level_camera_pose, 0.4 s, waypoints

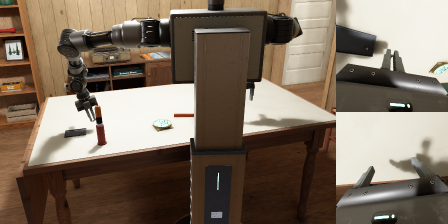R 405 627 1624, 0 100 0, 93 0 36, 103. L -437 684 1543, 23 97 2, 91 -22 34, 8. Base. Camera 1509, -1 39 92, 100 3 0
R601657656500600500593500536103 L391671636523597502591478534008 B500500500

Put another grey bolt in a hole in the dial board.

L415672640549587498585451483005
